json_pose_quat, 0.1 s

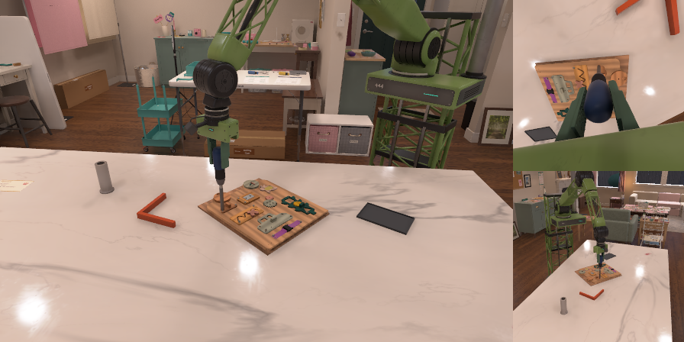R 970 -112 179, 1 1 -100, 17 -99 0, 34. Base. Camera 1478 572 593, -62 -64 -45, -72 69 0
{"arm": {"position": [0.970, -0.112, 0.179], "rotation": [0.003, -0.996, -0.086, -0.007], "gripper": 0.034}, "base": [0.000, 0.000, 0.000]}

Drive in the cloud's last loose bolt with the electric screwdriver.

{"arm": {"position": [0.970, -0.112, 0.178], "rotation": [0.000, -0.996, -0.086, -0.008], "gripper": 0.024}}
